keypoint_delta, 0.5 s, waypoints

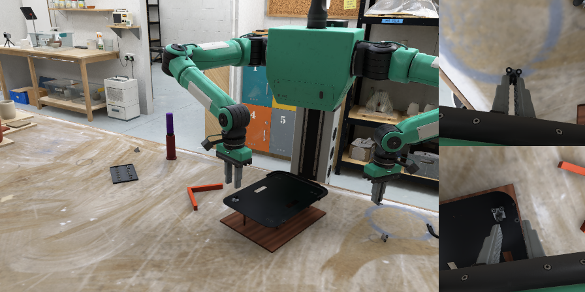R 46 518 969, 1 100 0, -65 0 76, 30. L 516 590 1002, 0 100 0, -93 0 -38, 8. Base. Camera 650, 0 38 92, 100 -1 0

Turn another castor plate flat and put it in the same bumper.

R415479596503500498527500513 L412415504498499518501499485 B500500500
